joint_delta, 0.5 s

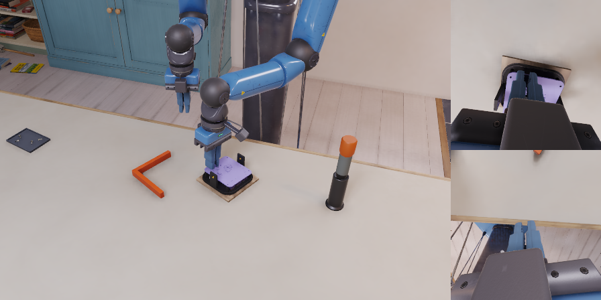R joints -15 -19 128 0 -110 0, 302 -157 112, -1 0 -100, 26 -97 0, 8. L joints -32 11 86 1 -94 -84, 451 -17 48, 4 -4 -100, -90 43 -5, 7. Torso joints 716. Base. Camera 1292 293 807, -74 -24 -62, -31 95 0

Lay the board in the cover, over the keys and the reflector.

R500500500500500500501 L503517472505490497498 B500500500
